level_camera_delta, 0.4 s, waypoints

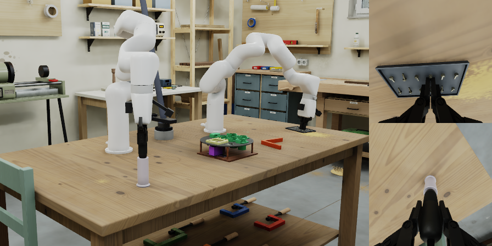R -143 320 1483, 0 100 0, -1 0 -100, 33. L 676 467 2468, -19 98 -9, 42 0 -91, 2. Camera 498, 0 18 98, 100 0 0

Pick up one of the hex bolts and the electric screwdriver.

R500499500500500500467 L499503500500500500498
